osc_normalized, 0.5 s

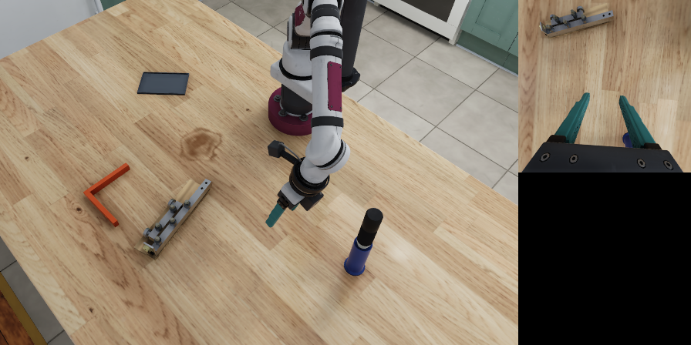R 343 267 148, 12 -26 -96, -99 0 -13, 56. Camera 710 585 940, -41 -43 -80, -72 69 0

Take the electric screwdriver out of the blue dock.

[-0.284, 0.386, 0.110, 0.556, 0.039, -0.099, -0.39]
